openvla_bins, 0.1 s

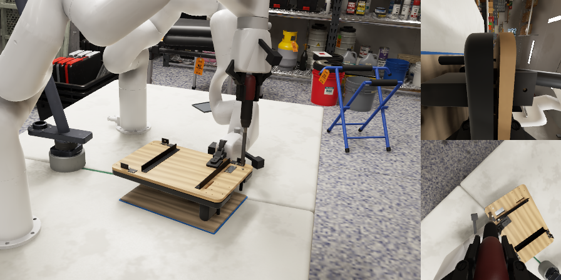R 94 -122 1097, -5 99 15, -85 4 -52, 34. L 12 73 1142, -39 37 -84, 4 -91 -41, 25. Camera 610, 5 -91 -40

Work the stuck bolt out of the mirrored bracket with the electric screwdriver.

128 128 127 130 128 128 0 128 128 128 128 128 128 1
